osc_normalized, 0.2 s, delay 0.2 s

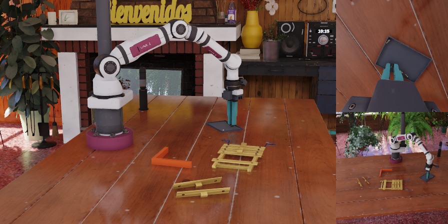R 427 297 26, 0 0 -100, -82 57 0, 10. Camera 556 -1611 514, -20 95 -23, 98 20 -1

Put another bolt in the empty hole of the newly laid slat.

[-0.001, -0.002, -0.021, 0.000, 0.001, -0.024, 0.75]
